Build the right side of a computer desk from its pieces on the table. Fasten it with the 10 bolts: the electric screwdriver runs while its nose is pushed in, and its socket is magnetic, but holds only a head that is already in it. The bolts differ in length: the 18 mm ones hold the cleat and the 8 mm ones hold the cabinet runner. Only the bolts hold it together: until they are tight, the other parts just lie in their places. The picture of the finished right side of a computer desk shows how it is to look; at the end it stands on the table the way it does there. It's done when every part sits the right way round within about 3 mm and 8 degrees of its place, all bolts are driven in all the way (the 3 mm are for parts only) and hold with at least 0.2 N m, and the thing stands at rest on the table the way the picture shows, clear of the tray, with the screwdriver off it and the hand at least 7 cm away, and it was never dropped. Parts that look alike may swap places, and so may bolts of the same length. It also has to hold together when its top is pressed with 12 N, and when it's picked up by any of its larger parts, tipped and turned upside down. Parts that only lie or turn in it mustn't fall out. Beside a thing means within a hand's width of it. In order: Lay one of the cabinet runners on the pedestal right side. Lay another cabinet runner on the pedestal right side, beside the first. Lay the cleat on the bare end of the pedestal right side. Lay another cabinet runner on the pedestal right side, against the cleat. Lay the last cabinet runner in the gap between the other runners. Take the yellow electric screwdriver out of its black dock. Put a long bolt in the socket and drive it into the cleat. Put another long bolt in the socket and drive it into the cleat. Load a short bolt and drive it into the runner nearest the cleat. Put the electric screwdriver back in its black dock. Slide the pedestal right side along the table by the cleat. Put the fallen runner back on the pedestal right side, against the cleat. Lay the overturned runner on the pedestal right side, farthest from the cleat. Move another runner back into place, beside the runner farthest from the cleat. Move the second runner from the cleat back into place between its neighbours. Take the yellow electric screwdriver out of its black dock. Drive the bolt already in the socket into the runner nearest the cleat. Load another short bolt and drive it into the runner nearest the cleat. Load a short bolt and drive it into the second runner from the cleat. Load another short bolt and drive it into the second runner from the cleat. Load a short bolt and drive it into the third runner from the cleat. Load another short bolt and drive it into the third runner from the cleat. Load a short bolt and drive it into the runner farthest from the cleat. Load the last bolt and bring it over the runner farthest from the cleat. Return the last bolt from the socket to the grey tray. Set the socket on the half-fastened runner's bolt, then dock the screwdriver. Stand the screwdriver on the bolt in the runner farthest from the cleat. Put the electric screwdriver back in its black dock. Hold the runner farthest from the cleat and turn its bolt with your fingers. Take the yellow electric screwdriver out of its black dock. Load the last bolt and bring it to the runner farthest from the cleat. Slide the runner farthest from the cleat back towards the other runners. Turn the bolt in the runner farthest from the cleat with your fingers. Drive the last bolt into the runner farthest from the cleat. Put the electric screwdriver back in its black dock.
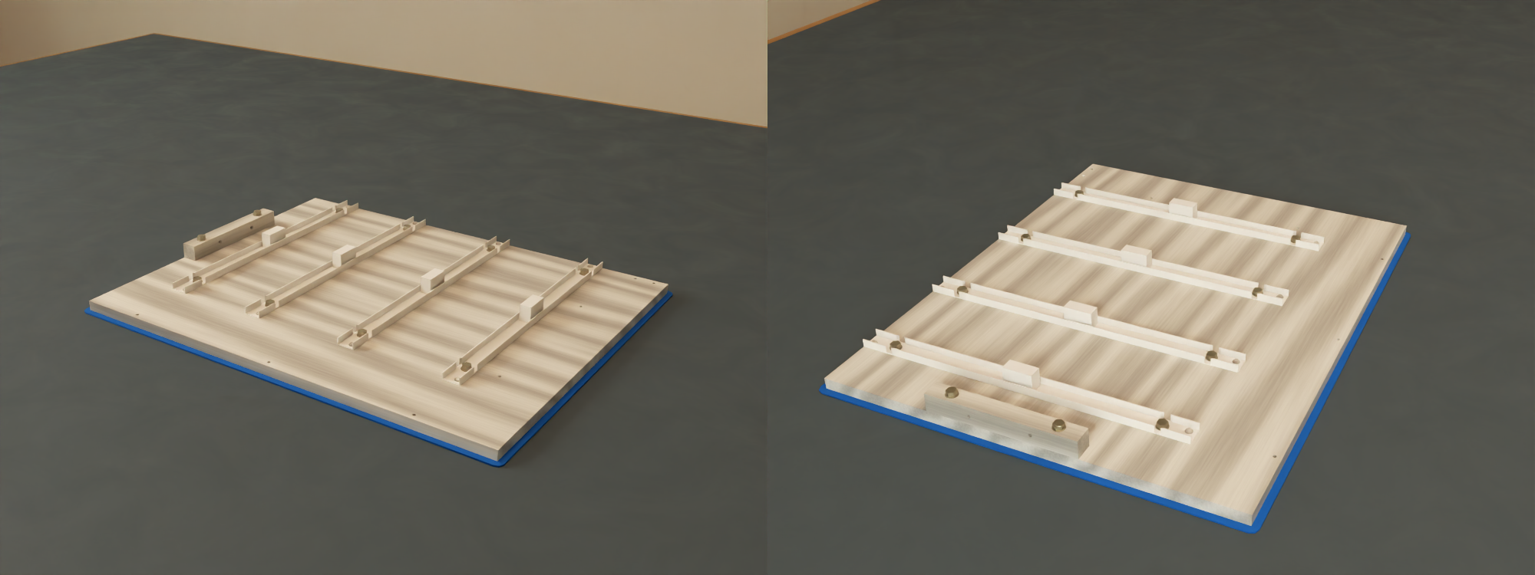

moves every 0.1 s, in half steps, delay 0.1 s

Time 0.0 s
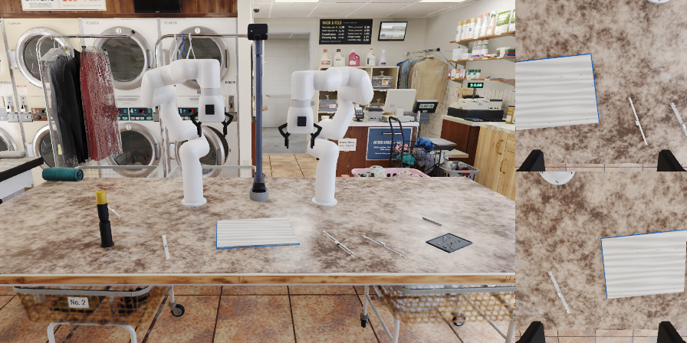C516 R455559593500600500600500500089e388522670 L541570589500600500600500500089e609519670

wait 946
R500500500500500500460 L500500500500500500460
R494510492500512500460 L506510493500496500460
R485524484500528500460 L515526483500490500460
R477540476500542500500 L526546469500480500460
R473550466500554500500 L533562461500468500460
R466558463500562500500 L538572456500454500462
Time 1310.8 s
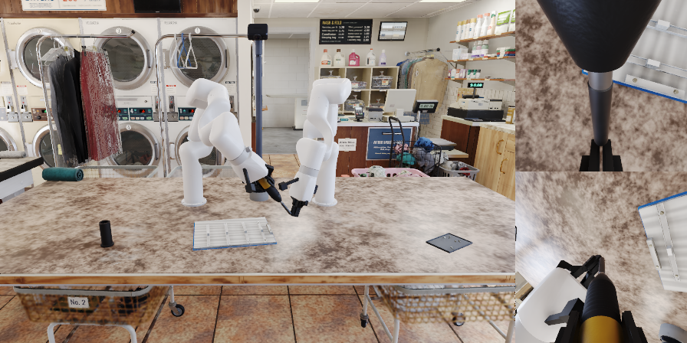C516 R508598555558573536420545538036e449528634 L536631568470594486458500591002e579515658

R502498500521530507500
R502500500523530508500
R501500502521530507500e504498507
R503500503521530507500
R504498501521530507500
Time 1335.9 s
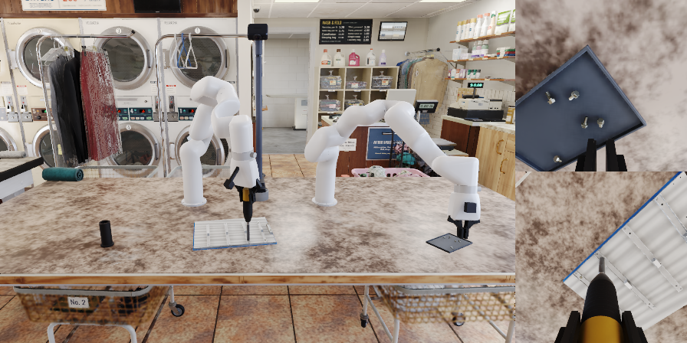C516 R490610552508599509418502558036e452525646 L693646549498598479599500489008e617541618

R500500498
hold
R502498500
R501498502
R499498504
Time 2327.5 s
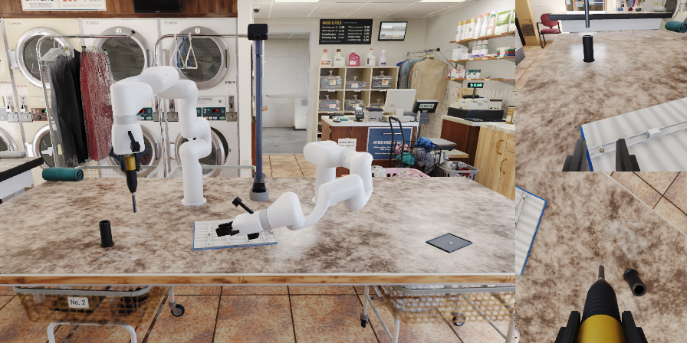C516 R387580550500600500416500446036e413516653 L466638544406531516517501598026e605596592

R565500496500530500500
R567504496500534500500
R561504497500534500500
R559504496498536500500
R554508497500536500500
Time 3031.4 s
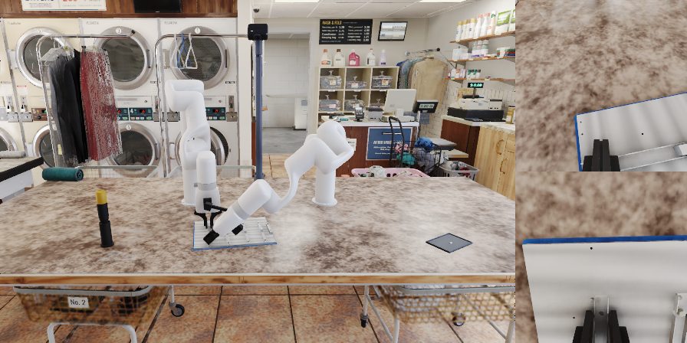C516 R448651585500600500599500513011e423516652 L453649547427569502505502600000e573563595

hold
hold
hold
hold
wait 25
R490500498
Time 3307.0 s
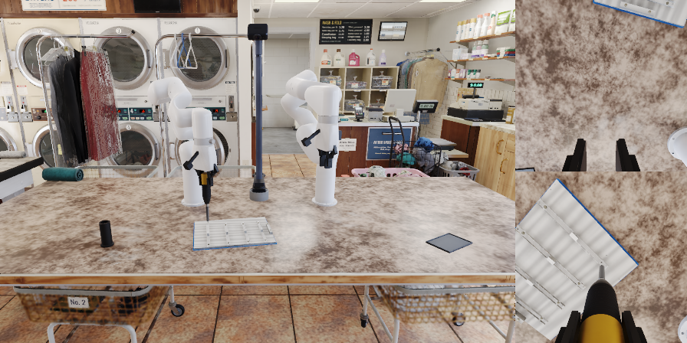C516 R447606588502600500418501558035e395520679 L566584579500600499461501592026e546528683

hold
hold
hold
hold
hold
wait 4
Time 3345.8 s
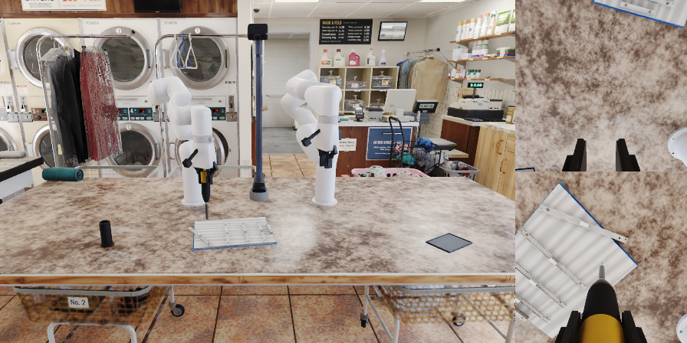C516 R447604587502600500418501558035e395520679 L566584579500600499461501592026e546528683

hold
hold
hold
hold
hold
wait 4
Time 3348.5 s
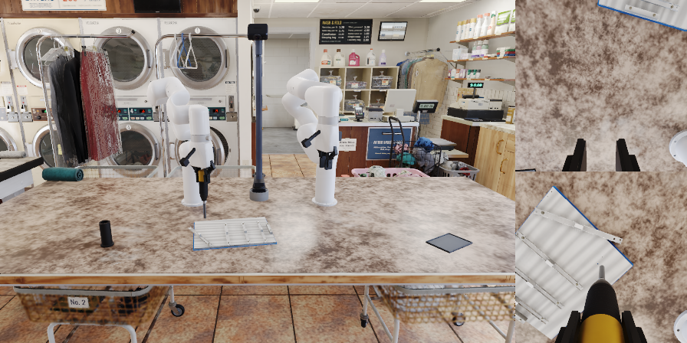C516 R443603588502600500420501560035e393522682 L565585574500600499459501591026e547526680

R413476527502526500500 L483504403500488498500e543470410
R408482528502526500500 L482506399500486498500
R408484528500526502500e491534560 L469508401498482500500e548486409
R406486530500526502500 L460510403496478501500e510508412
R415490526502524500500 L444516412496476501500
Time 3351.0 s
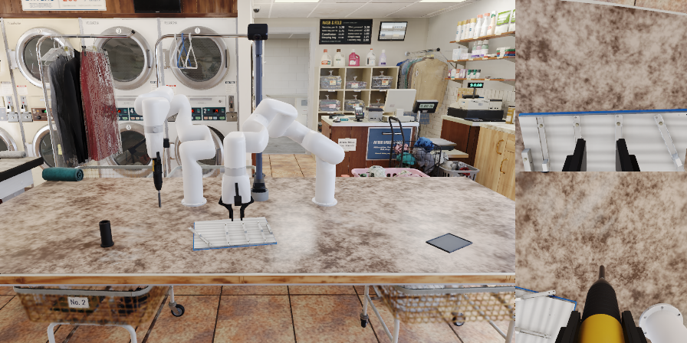C516 R394597604501600500458500591035e393538711 L478625543501600500401501485026e522556639

L416542545500470500500
L415544544500468500500
L415542544500470500500
L427538537500472500500
L438534532500476502500
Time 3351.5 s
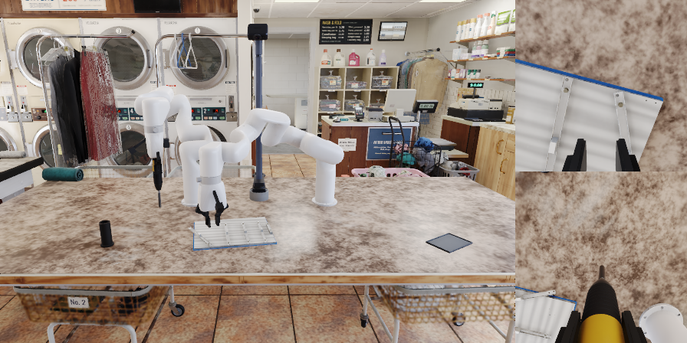C516 R394597604500600500458500591035e393538711 L455636555501600500410501457026e517566641

L455524524500484502500
L469516515500490502500
L484506506500494500500
hold
L500500498
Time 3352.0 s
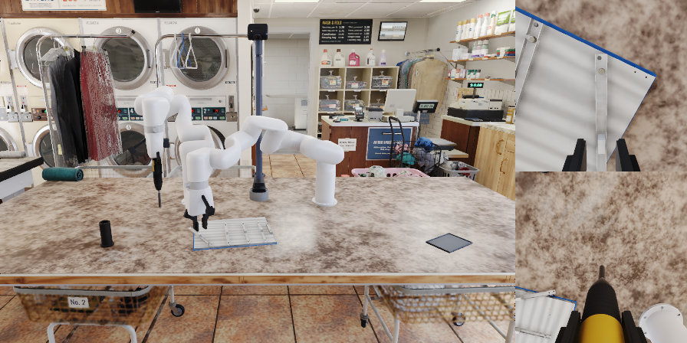C516 R394597604501600500458500591035e393538711 L444642561501600500417501444026e516573639

hold
hold
hold
hold
hold
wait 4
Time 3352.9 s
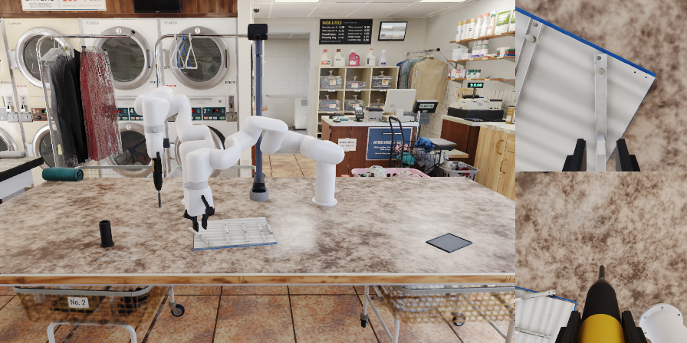C516 R394597604501600500458500591035e393538711 L444642561501600500417501444026e516573638

hold
hold
hold
hold
hold
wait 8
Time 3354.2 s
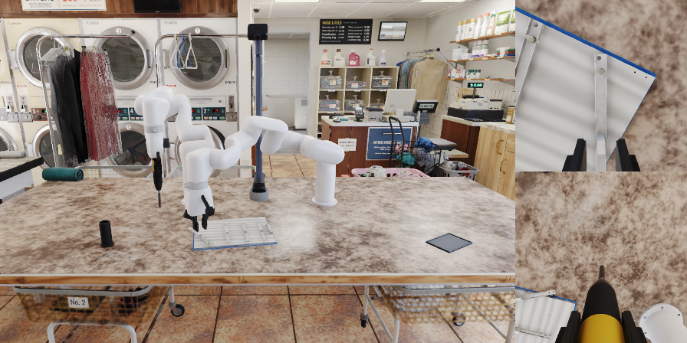C516 R394597604501600500458500591035e393538711 L444642561501600500417501444026e516573638

hold
hold
hold
hold
hold
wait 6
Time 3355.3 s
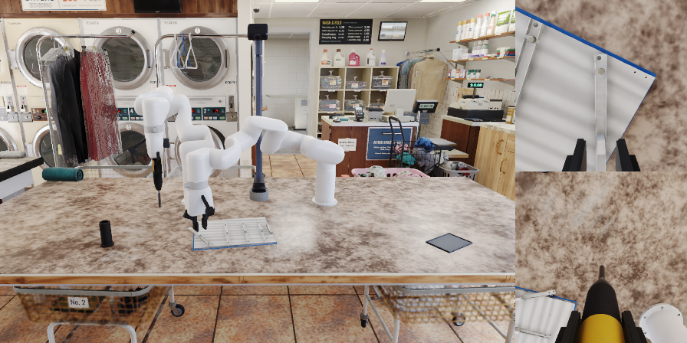C516 R394597604501600500458500591035e393538711 L444642561501600500417501444026e516573638

hold
hold
hold
hold
hold
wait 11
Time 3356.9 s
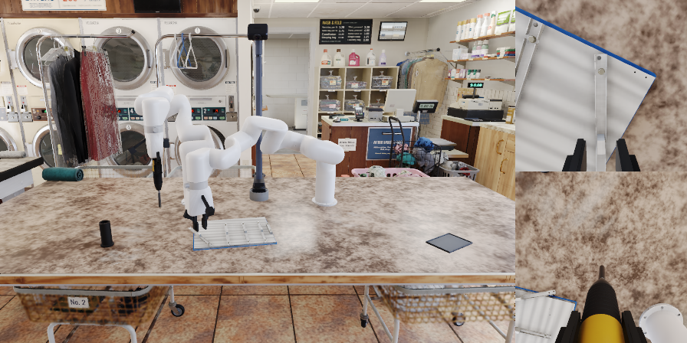C516 R394597604501600500458500591035e393538711 L444642561501600500417501444026e516573638

hold
hold
hold
hold
hold
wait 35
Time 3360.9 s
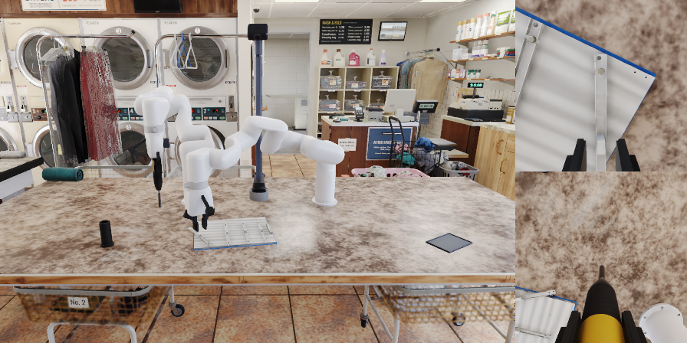C516 R394597604501600500458500591035e393538711 L444642561501600500417501444026e516573638

hold
hold
hold
hold
hold
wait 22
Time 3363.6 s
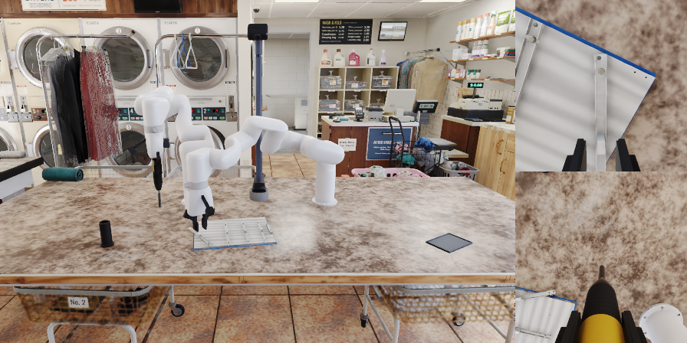C516 R394597604501600500458500591035e393538711 L444642561501600500417501444026e516573638

hold
hold
hold
hold
hold
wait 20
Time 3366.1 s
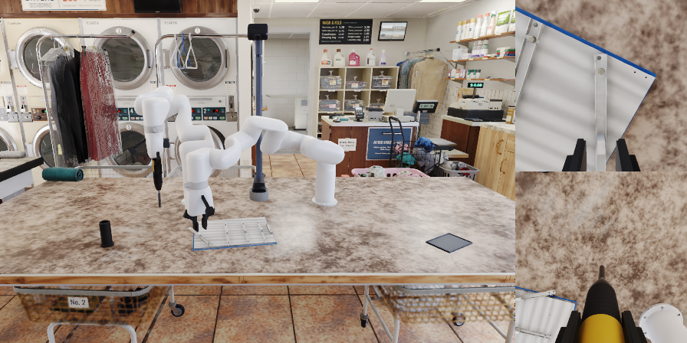C516 R394597604501600500458500591035e393538711 L444642561501600500417501444026e516573638

hold
hold
hold
hold
hold
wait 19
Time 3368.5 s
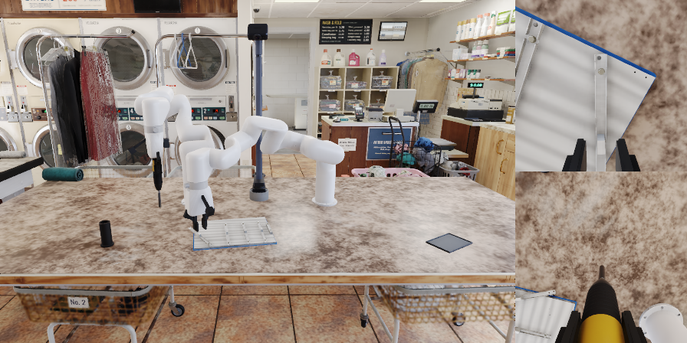C516 R394597604501600500458500591035e393538711 L444642561501600500417501444026e516573638

hold
hold
hold
hold
hold
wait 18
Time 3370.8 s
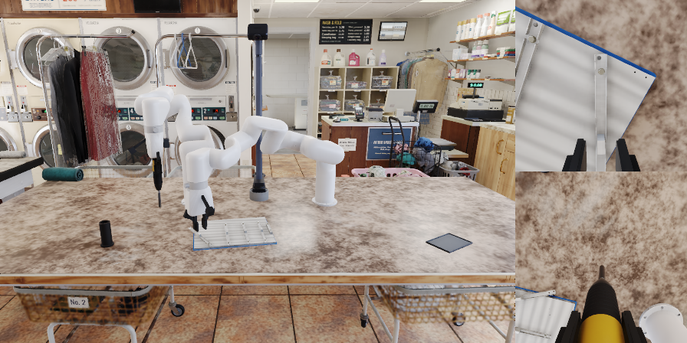C516 R394597604501600500458500591035e393538711 L444642561501600500417501444026e516573638

hold
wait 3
L500510500
L500520500
L500530502498500500500
L500530502
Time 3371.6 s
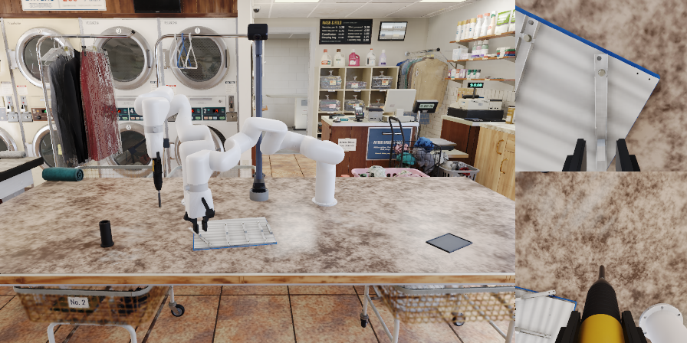C516 R394597604501600500458500591035e393538711 L444645561501600500417501444026e516574639

L500526502498500500500
L502520499
L498510500
L498506501
L500504500
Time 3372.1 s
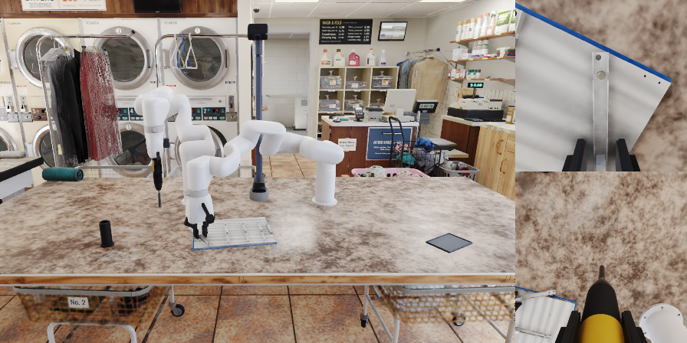C516 R394597604501600500458500591035e393538711 L444650561501600499417500444026e515576640

hold
L500502500500500500474
hold
hold
hold
hold
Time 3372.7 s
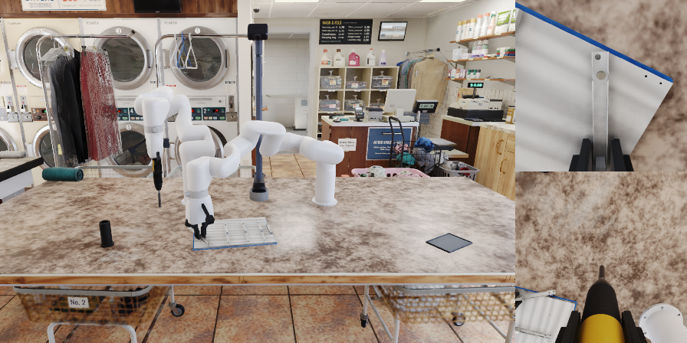C516 R394597604501600500458500591035e393538711 L443651561501600499417500444012e515577640

hold
hold
hold
hold
hold
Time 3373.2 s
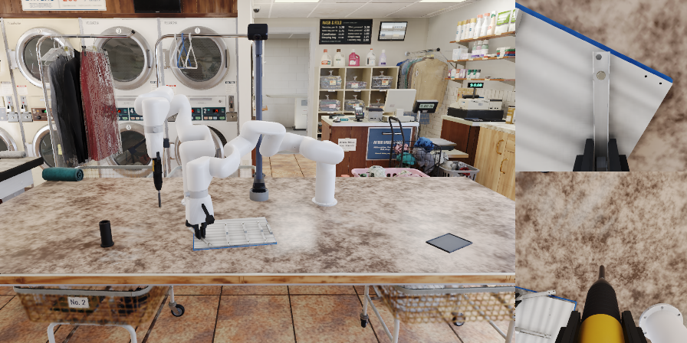C516 R394597604501600500458500591035e393538711 L443651561501600499417500444011e515577640

hold
hold
hold
hold
hold
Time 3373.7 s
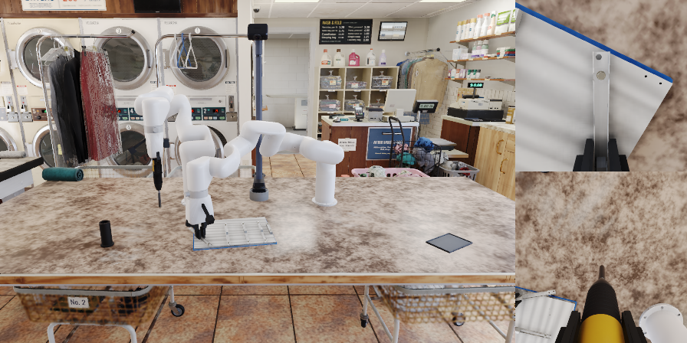C516 R394597604501600500458500591035e393538711 L443651561501600499417500444011e515577640

hold
hold
hold
hold
hold
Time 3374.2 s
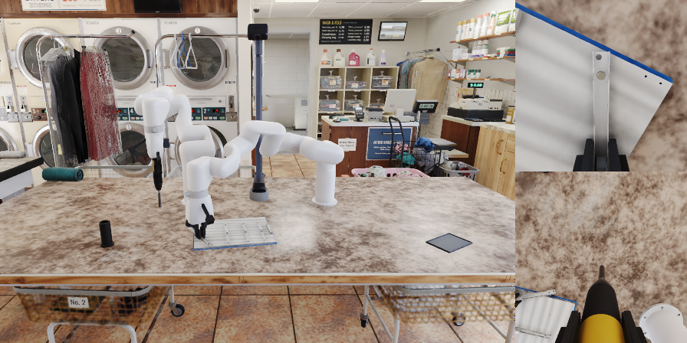C516 R394597604501600500458500591035e393538711 L443651561501600499417500444011e515577640

hold
hold
hold
hold
hold
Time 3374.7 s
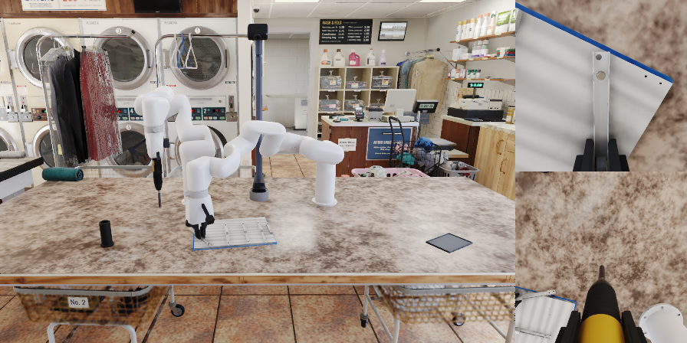C516 R394597604501600500458500591035e393538711 L443651561501600499417500444011e515577640

hold
hold
hold
hold
hold
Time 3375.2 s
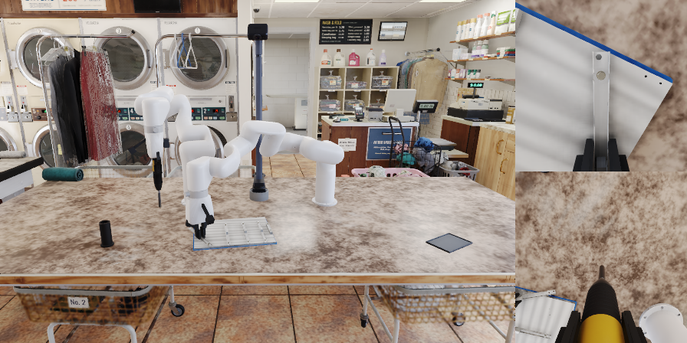C516 R394597604501600500458500591035e393538711 L443651561501600499417500444011e515577640

hold
hold
hold
hold
hold
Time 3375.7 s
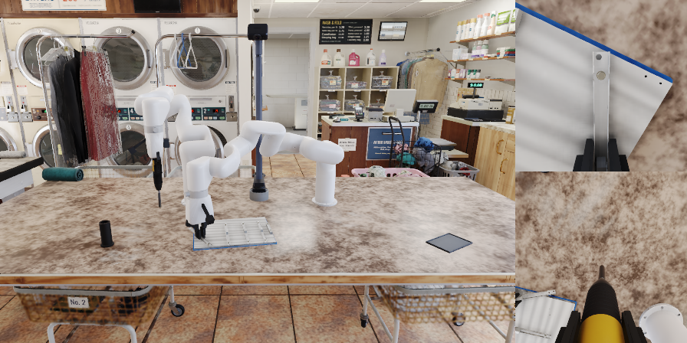C516 R394597604501600500458500591035e393538711 L443651561501600499417500444011e515577640

hold
hold
hold
hold
hold
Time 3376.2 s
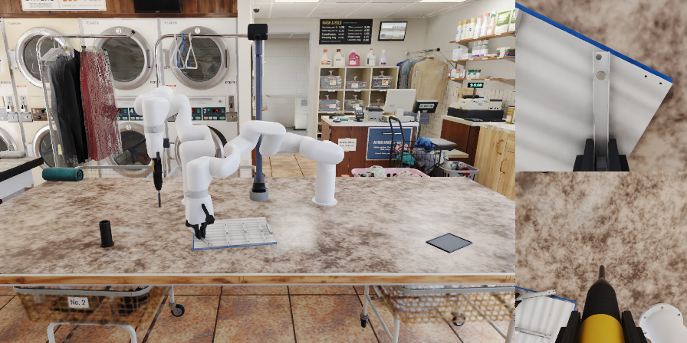C516 R394597604501600500458500591035e393538711 L443651561501600499417500444011e515577640

hold
hold
hold
hold
hold
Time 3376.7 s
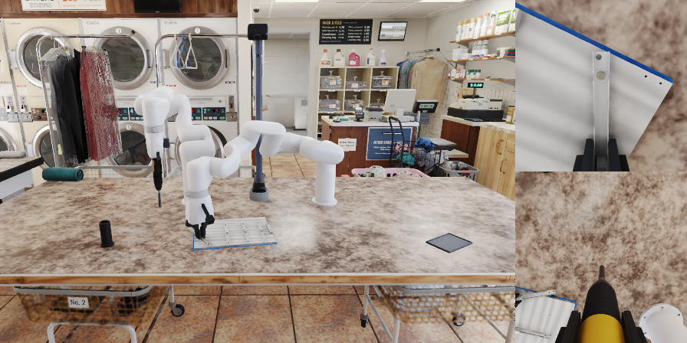C516 R394597604501600500458500591035e393538711 L443651561501600499417500444011e515577640

hold
hold
hold
hold
hold
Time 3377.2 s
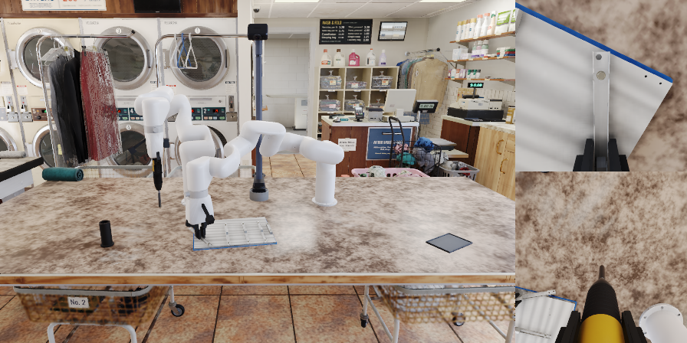C516 R394597604501600500458500591035e393538711 L443651561501600499417500444011e515577640

hold
hold
hold
hold
hold
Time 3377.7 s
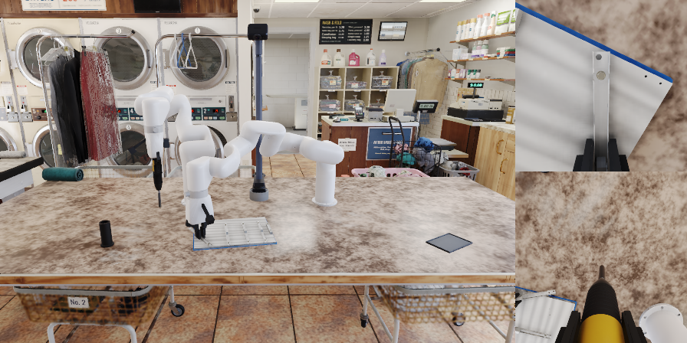C516 R394597604501600500458500591035e393538711 L443651561501600499417500444011e515577640

hold
hold
hold
hold
hold
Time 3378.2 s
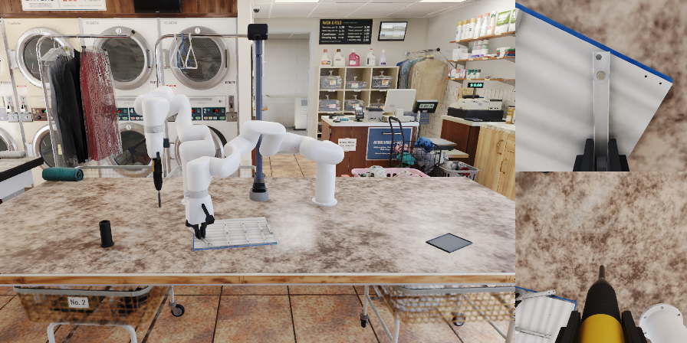C516 R394597604501600500458500591035e393538711 L443651561501600499417500444011e515577640

hold
hold
hold
hold
hold
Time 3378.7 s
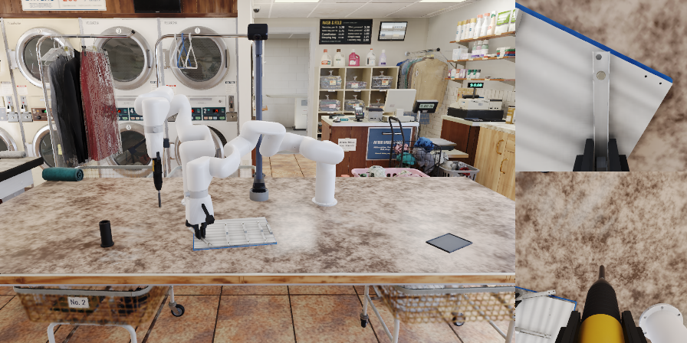C516 R394597604501600500458500591035e393538711 L443651561501600499417500444011e515577640

hold
hold
hold
hold
hold
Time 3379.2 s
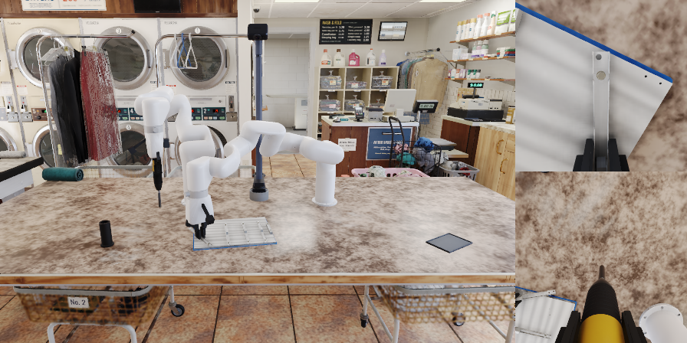C516 R394597604501600500458500591035e393538711 L443651561501600499417500444011e515577640

hold
hold
hold
hold
hold
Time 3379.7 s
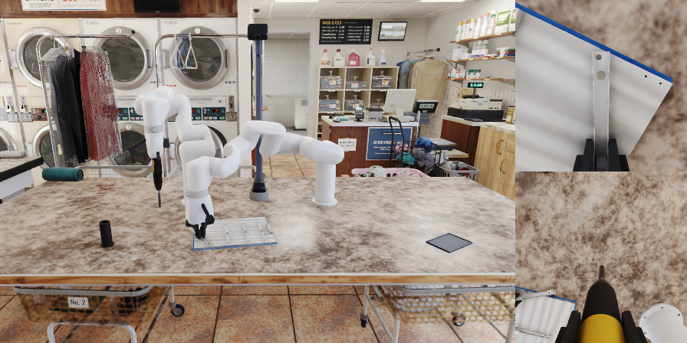C516 R394597604501600500458500591035e393538711 L443651561501600499417500444011e515577640

hold
hold
hold
hold
hold
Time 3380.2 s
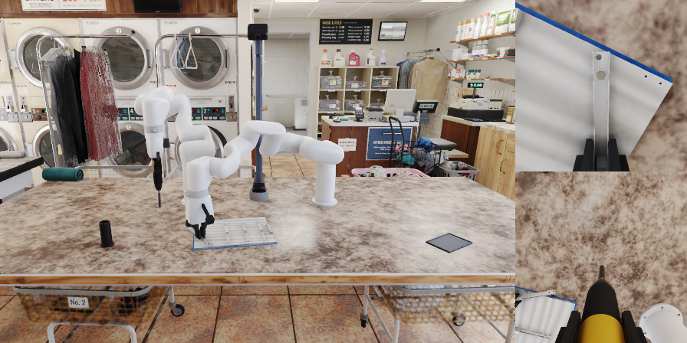C516 R394597604501600500458500591035e393538711 L443651561501600499417500444011e515577640

hold
hold
hold
hold
hold
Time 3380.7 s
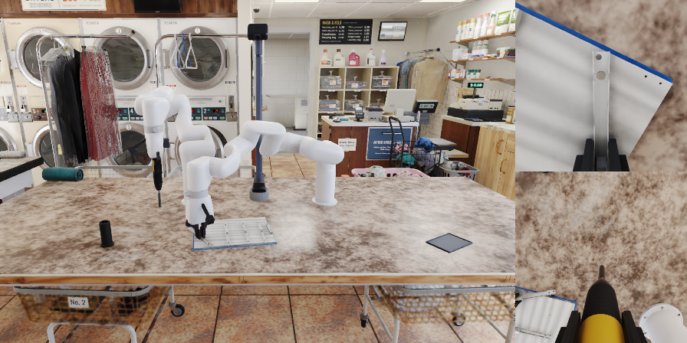C516 R394597604501600500458500591035e393538711 L443651561501600499417500444011e515577640

hold
hold
hold
hold
hold
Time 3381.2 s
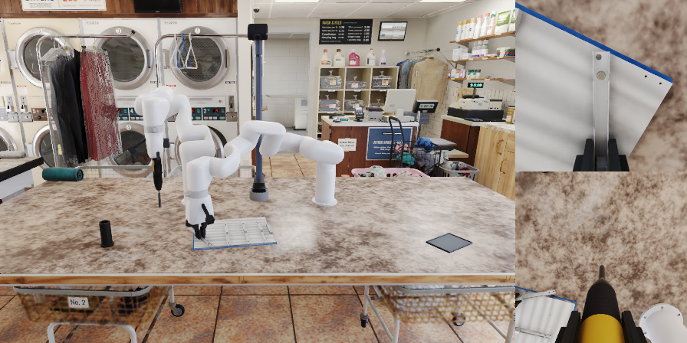C516 R394597604501600500458500591035e393538711 L443651561501600499417500444011e515577640

hold
hold
hold
hold
hold
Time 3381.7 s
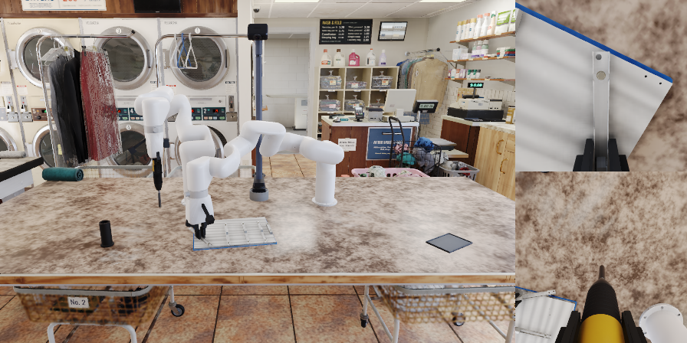C516 R394597604501600500458500591035e393538711 L443651561501600499417500444011e515577640

hold
hold
hold
hold
hold
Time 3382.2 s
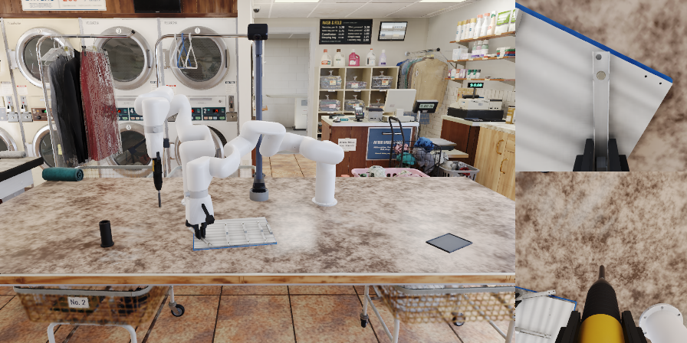C516 R394597604501600500458500591035e393538711 L443651561501600499417500444011e515577640

hold
hold
hold
hold
hold
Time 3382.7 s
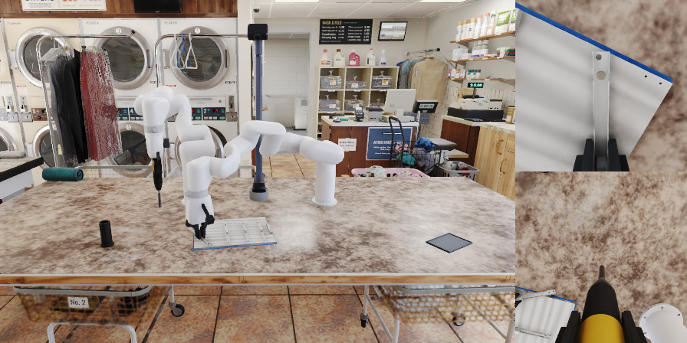C516 R394597604501600500458500591035e393538711 L443651561501600499417500444011e515577640

L502498499502500500500
hold
L500498498
L500498498502500500500
hold
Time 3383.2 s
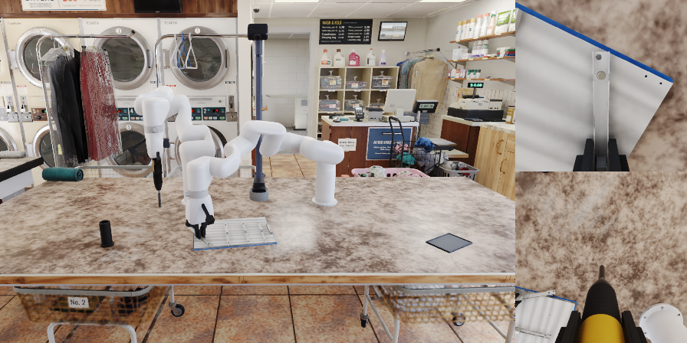C516 R394597604501600500458500591035e393538711 L444651561501600500417500444011e515576639

hold
hold
hold
hold
hold
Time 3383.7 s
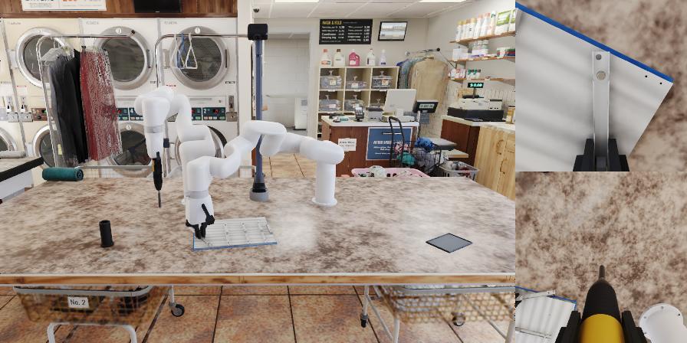C516 R394597604501600500458500591035e393538711 L444651561500600500417500444011e515576639

hold
hold
hold
hold
hold
